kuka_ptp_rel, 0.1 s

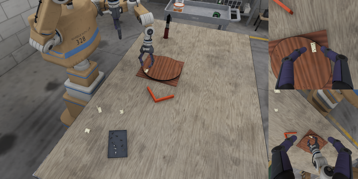R joints 157 -7 -118 76 -60 68 53, 353 -22 351, 4 9 -100, -60 80 5, 91, tips 0 -56 146, 0 52 147. L joints 101 9 -101 64 -70 15 138, 503 89 75, 7 -25 -97, -98 16 -11, 40, tips 0 29 147, 0 -27 147. Torso joints 399. Base. Camera 779 -856 824, -25 65 -71, 93 37 1

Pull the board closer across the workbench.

R: PTP_REL {A1 -1.74, A2 1.50, A3 -2.45, A4 0.45, A5 5.37, A6 -2.60, A7 -7.50}
R: GRIP(75.5)
R: SET_thumb({thumb_x 0.0, thumb_y 2.2, thumb_z 0.1})
R: SET_index({index_x 0.0, index_y -2.8, index_z 0.1})
L: PTP_REL {A1 1.40, A2 0.80, A3 -1.68, A4 1.80, A5 1.89, A6 0.27, A7 -7.40}
L: GRIP(50.1)
SET_torso({t1 -1.5})
